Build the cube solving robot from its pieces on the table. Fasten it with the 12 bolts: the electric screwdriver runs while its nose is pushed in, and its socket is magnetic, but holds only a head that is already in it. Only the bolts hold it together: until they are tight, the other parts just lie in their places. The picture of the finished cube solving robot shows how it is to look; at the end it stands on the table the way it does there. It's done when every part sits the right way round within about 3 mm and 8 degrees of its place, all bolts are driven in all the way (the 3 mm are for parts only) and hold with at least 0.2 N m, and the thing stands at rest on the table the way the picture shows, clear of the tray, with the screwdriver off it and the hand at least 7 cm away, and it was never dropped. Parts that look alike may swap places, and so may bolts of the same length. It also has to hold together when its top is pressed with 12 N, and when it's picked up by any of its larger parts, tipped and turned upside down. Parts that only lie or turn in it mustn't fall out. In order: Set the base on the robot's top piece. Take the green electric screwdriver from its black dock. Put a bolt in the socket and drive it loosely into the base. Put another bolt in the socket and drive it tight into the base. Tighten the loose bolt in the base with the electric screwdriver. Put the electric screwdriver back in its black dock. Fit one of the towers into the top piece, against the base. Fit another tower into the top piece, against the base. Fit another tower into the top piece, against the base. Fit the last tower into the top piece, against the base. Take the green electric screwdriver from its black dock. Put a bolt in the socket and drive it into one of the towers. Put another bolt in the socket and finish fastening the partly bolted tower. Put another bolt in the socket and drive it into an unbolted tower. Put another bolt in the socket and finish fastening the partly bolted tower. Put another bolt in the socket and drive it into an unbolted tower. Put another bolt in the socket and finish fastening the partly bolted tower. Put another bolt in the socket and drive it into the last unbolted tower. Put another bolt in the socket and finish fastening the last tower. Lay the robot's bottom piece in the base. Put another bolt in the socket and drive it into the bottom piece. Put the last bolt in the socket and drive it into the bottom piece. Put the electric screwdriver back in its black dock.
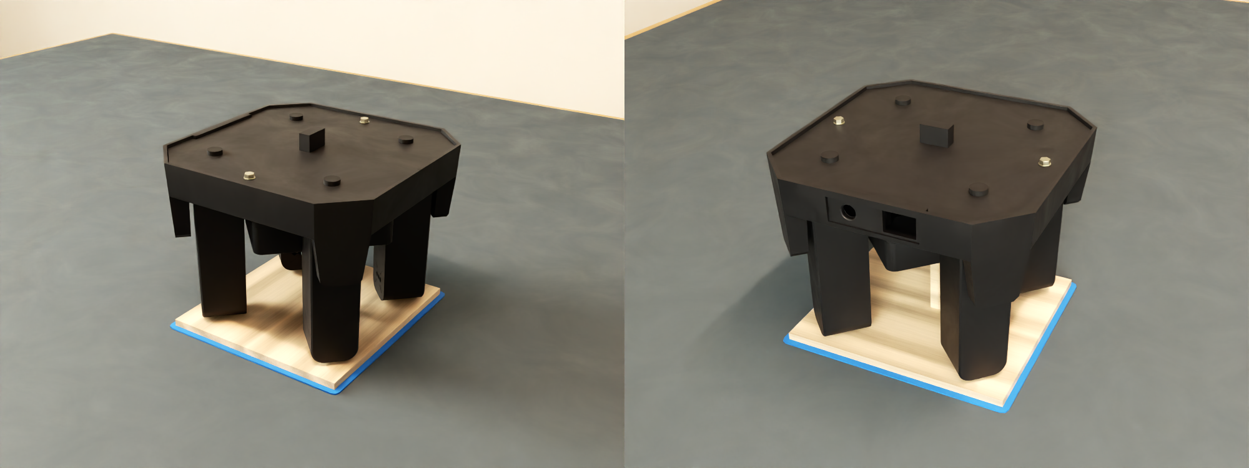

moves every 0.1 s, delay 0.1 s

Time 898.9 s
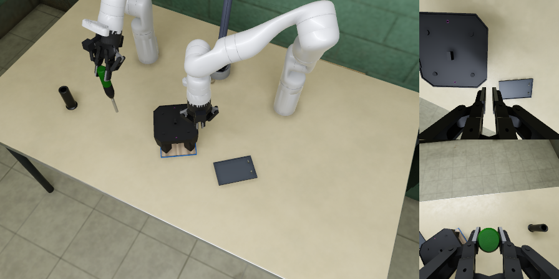C559 R417722450472585455416502555030e438630562 L500762424499600500599501513011e571648420

L544518477500498500500
L542519476500498500500
L540520476500497500500
L538522478500497500497
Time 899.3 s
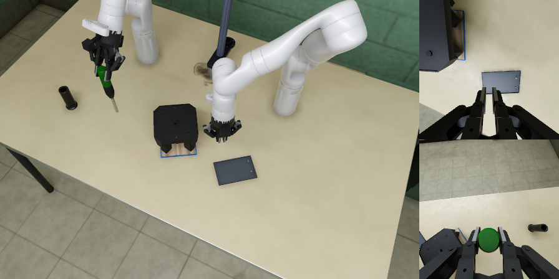C559 R417722450472585455416502555030e438630562 L518770414499600500599501516011e584648419

L538525479
L537526480500498500500
L535529480e520512487
L532533482500498500500
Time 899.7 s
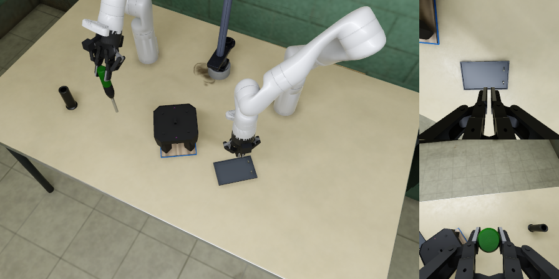C559 R417722450472585455416502555030e438630562 L534782405499600500598501519006e594652415

L526534486
L519533490
L512527493
L507520497
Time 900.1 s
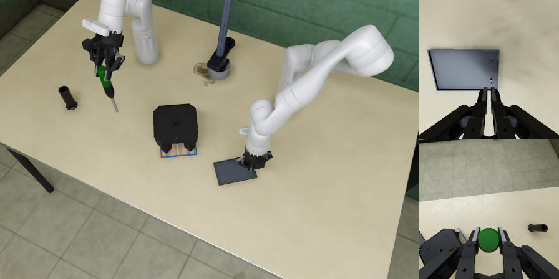C559 R417722450472585455416502555030e438630562 L543796400499600501598500521006e597659407

L502511498
L500506499
L500502499
hold
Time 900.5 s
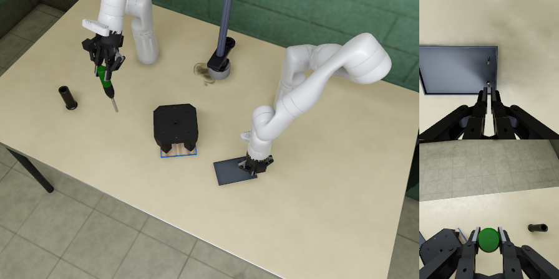C559 R417722450472585455416502555030e438630562 L543799400499600500598500521006e596661405

L500500500
hold
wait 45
L499501501500497497504
L498504503501492490500
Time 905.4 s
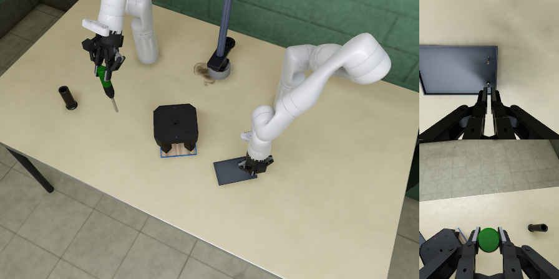C559 R417722451472585455416502555030e437630562 L543799400501600500598499522008e594660405

L497505504501490488500
L498506503501494493500
L499505501
L500503500500500499500
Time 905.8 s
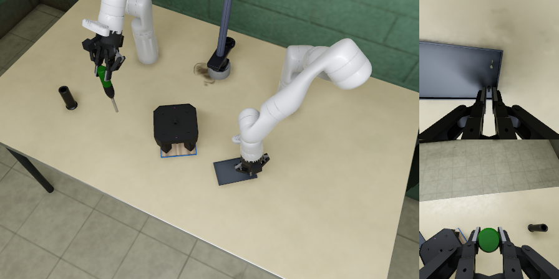C559 R418722450472585455416502555030e437630562 L543802401512599502594488531010e584663402

L499501500500500500497
L500501500500500500500
hold
hold
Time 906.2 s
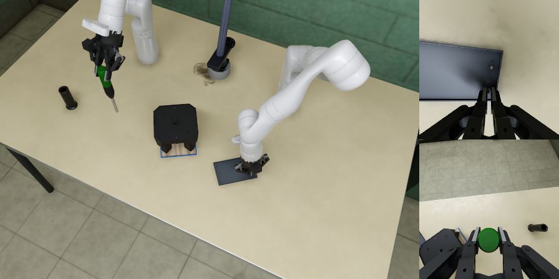C559 R417722450472585455416502555030e437630562 L543802401512599502594488531005e583663402

hold
hold
L500501500
L500500500
